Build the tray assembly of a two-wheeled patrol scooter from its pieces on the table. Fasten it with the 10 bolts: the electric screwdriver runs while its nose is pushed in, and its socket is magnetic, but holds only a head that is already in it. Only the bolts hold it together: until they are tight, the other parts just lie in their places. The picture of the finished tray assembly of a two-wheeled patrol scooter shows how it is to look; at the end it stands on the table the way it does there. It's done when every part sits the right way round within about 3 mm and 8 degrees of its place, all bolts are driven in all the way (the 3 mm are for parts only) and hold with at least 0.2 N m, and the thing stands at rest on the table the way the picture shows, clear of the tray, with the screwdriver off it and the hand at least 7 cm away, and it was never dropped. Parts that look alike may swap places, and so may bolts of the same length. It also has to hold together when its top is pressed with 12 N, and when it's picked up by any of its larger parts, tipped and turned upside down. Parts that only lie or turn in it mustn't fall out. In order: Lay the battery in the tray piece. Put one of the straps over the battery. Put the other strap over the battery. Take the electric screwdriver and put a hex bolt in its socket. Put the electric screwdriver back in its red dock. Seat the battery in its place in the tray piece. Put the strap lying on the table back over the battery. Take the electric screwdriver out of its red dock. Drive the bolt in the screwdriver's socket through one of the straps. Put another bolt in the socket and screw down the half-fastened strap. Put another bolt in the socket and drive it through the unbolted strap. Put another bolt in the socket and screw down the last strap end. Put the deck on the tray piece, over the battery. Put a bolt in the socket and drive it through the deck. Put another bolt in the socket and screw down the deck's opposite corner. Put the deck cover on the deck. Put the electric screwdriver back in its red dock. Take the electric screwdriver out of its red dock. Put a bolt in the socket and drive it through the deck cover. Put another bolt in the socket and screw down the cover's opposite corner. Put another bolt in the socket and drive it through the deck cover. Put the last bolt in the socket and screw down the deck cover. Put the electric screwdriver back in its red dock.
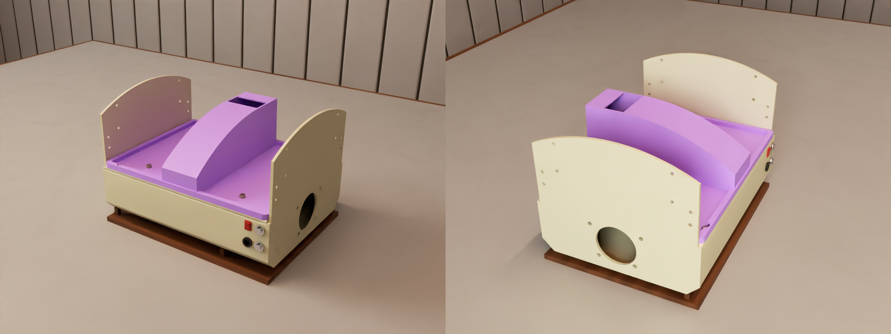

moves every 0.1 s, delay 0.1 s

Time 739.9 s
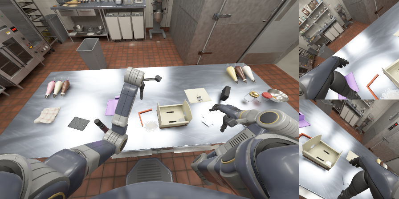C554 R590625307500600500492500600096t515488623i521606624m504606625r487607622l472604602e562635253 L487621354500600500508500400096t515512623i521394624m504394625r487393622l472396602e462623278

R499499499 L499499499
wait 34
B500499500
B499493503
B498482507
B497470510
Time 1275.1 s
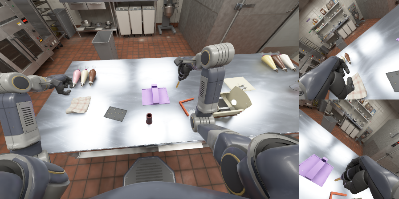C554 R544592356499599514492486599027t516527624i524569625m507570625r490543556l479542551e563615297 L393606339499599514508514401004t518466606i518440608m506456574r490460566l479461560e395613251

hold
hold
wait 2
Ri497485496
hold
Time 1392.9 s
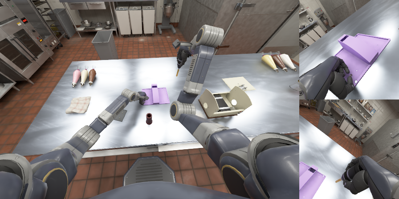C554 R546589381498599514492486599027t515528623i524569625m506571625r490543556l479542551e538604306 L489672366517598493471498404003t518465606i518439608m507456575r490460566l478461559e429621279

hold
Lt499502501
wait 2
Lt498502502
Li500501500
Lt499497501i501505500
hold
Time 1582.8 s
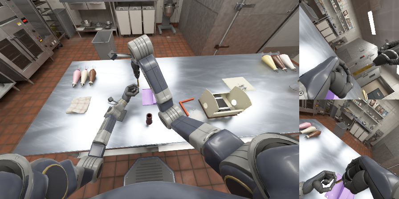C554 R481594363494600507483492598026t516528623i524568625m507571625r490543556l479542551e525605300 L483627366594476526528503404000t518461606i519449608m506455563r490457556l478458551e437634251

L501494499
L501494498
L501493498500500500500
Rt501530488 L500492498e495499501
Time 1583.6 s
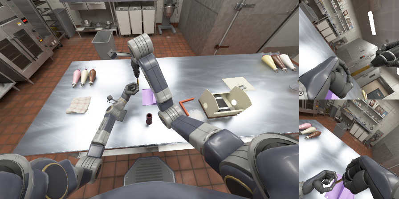C554 R481593363493599507483492598026t515528623i524567625m507571625r490543556l479542551e525604300 L483624366594477526528502404000t517461606i519449608m506455563r490457556l478458551e435634250

L501494499
hold
L501498499
L501501499
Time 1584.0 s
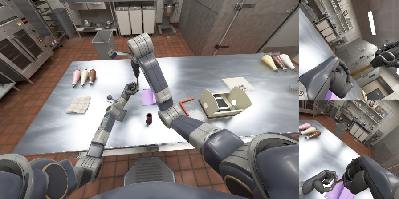C554 R481592363493599508483491598026t515528623i524567625m507571625r490543556l479542551e525604300 L483623366594476526527503404000t517461607i519449608m506455563r490457556l478458551e435634250

L501503498t503486491
L501504498
L501503499
hold
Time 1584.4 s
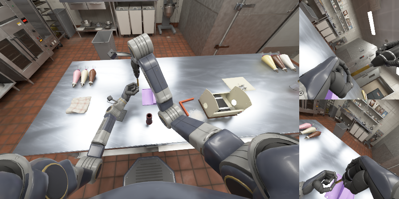C554 R481593363493600507483492598026t515528623i524567625m507571625r490543556l479542551e525605300 L483625366594476526527503404000t517461607i519449608m506455563r490457556l478458551e436634251

hold
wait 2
Rt503530488
hold
L500500499t502489493i502510493
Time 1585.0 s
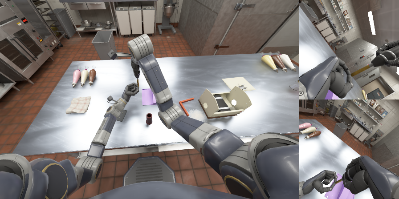C554 R481593363493600507483492598026t515528623i524567625m507571625r490543556l479542551e525605300 L483626366594476526527503404000t517461607i519449608m506455563r490457556l478458551e436634251

L500501499t502491495i502508495
L501501499t501493496i501507496
Lt501494496i501505496
Lt501495497i501505497
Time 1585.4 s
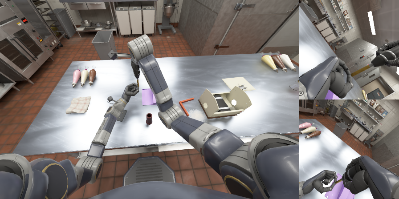C554 R481594363493600507483492598026t516528623i524567625m507571625r490543556l479542551e525605300 L483626366594476526527503404000t517461607i519449608m506455563r490457556l478458551e436634251

Lt501496497i501504497
L500501499i501504498m500500501r500500501
L500504499t501497498i501503498m500501502l500501501
L500506499r500501502l500501502
L500506499m500501502
L500505499i500502499m500500502r500501502
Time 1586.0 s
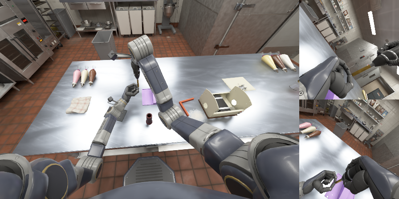C554 R481594363493600507483492598026t516528623i524568625m507571625r490543556l479542551e525605300 L483628366594476526528503404000t518461606i520449608m506456565r490458558l478459552e436634251

L501505499t500498499i500502499l501500501
L501505498
Lm500500501r500500501l501501501
L501500499
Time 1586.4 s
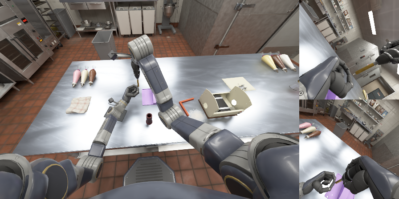C554 R481594363493600507483492598026t516528623i524568625m507571625r490543556l479542551e525605300 L483631366594476526528503404000t518460606i520450607m506456566r490458559l479459554e436634251

Lm500500501
hold
Lm500500501
Ll500500501
hold
Rt501530488
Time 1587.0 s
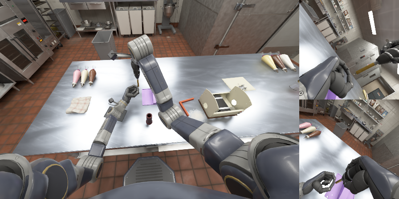C554 R481594363494600507483492598026t516528623i524568625m507571625r490543556l479542551e525605300 L483631366594477526528503404000t518460606i520450607m506456568r490458560l479460555e436634251

hold
hold
Rt502530488i498490497
hold
hold
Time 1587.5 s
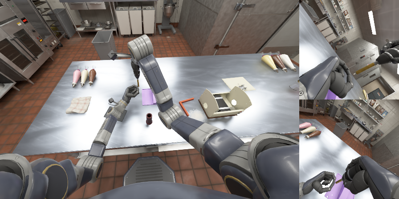C554 R481594363494600507483492598026t515528623i523568625m507571625r490543556l479542551e525605300 L483631366594477526528503404000t518460606i520450607m506456568r490458560l479460555e436634251

hold
hold
hold
hold
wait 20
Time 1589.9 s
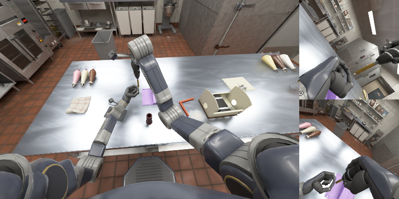C554 R481594363494600507483492598026t515528623i523568625m507571625r490543556l479542551e525605300 L483631366594477526528503404000t518460606i520450607m506456568r490458560l479460555e436634251

hold
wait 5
Rm499482492
hold
hold
